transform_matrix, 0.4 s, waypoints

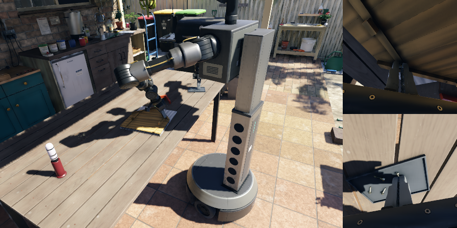R 426 -302 18, -15 27 -95, -86 -50 -1, 2. L 340 260 41, -11 -34 -93, 93 -36 2, 6. Base. Camera -474 1141 767, 56 -65 -51, -78 -63 -4
right matrix: 0.482 -0.863 -0.150 0.426 -0.819 -0.505 0.272 -0.302 -0.310 -0.008 -0.951 0.018; gripper: 0.002
left matrix: 0.347 0.932 -0.109 0.340 0.866 -0.362 -0.344 0.260 -0.360 0.025 -0.933 0.041; gripper: 0.006
base: 0.000 0.000 0.000

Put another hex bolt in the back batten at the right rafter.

right matrix: 0.481 -0.863 -0.151 0.426 -0.820 -0.504 0.271 -0.302 -0.310 -0.007 -0.951 0.016; gripper: 0.000
left matrix: 0.418 0.897 -0.145 0.340 0.833 -0.442 -0.333 0.261 -0.363 0.018 -0.932 0.040; gripper: 0.000
